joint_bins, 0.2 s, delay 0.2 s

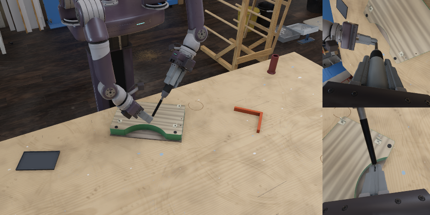R joints 1 59 43 66 92 39 -3, 477 -54 104, 19 63 -75, 97 -1 24, 2. L joints 3 25 59 79 84 40 -80, 449 67 229, 20 -63 -75, 6 77 -64, 32. Torso joints 852. Base. Camera 1332 -429 899, -70 36 -62, 46 89 -1

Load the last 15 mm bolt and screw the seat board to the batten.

128 129 127 127 127 128 128 0 128 132 120 135 134 127 163 60 128 128 128 128
